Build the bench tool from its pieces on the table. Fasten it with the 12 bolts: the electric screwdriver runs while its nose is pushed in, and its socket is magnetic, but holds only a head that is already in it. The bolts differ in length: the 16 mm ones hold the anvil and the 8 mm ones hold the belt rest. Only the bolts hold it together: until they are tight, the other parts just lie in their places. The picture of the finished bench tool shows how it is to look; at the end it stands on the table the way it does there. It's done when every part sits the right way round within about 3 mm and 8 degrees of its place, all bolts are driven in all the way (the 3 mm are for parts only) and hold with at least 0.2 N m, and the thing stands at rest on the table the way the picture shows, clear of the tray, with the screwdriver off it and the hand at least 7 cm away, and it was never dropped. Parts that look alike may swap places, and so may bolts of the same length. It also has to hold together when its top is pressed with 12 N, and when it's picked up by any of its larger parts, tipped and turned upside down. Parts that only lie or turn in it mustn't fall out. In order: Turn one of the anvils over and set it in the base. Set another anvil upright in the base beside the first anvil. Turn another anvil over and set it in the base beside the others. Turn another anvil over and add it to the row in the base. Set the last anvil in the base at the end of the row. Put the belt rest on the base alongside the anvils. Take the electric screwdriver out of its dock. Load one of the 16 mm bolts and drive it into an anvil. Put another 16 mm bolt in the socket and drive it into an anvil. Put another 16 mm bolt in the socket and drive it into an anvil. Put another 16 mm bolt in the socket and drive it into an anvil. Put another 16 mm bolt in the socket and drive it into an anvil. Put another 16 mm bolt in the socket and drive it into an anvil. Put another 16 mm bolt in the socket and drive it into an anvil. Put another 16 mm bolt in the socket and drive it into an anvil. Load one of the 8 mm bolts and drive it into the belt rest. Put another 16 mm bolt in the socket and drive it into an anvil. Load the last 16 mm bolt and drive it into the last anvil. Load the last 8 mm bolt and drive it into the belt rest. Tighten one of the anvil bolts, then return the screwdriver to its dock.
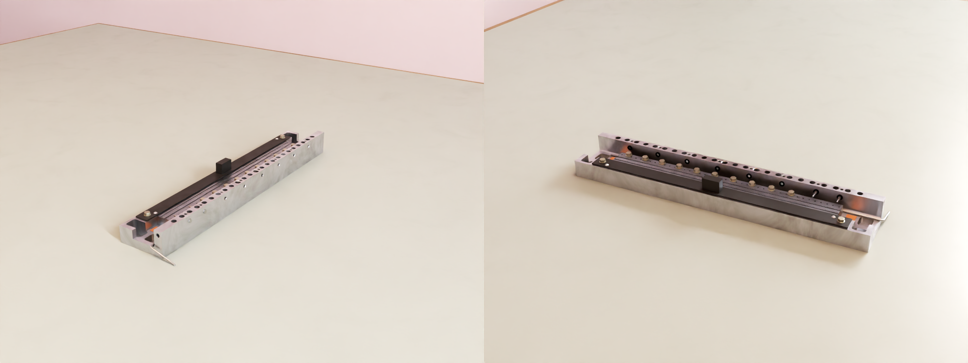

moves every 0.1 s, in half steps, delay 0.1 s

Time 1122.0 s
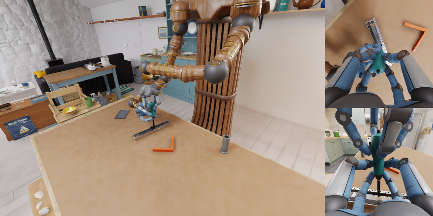C529 R473645488563500422445571455035t500470677i528501677m502524677r475498677e500618613 L472627489501600507582503442028t500524678i523500678m500476678r475501677e558553426

Ri462489474r541511469 Lt503469480
Lt503469480
Rm489462472 Lt503469480
Ri462489475 Lt503469480
Lt503469480
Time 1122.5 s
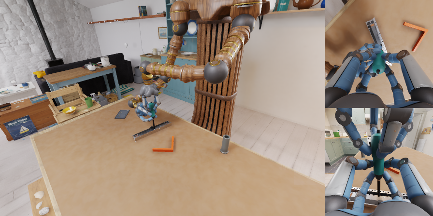C529 R473645488563499423445571455035t500470677i528501677m502524677r475498677e500618613 L473628489501600507582503442028t500524678i523500678m499476678r474501677e558553426

Lt503469480
R499506504r542512469 L504504499t503469480
Ri463488475 Lt503469480
R499504504 Lt503469480
Rm488462472r541512469 Lt503469480
